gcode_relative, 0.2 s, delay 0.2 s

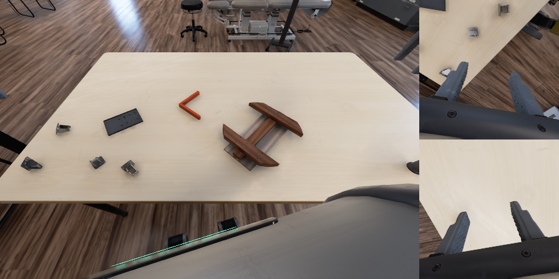R 365 -661 285, 0 0 -100, 96 -27 0, 60. L 391 292 328, 0 1 -100, -97 -24 0, 60. Base. Head -15 55. Camera 109 -19 500, 55 -15 -82, -26 -97 0

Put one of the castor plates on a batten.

T2 G91 G1 X1.8 Y-16.1 Z-42.8 A0.5 B-0.3 C-12.4 S60.1
